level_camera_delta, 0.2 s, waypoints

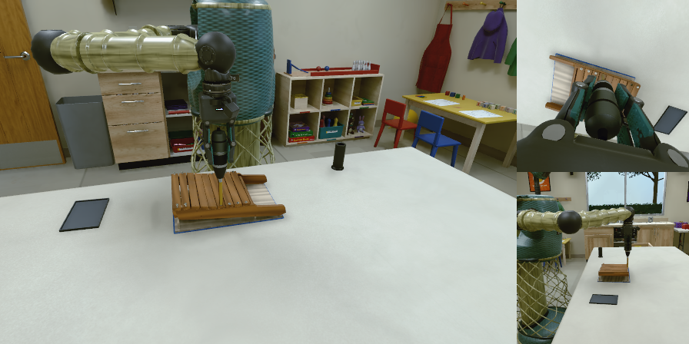R -91 305 710, 0 100 -1, -97 0 -26, 35. Base. Camera 517, 1 45 89, 100 -2 0

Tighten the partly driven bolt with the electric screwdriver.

R500504500500502500490 B500500500
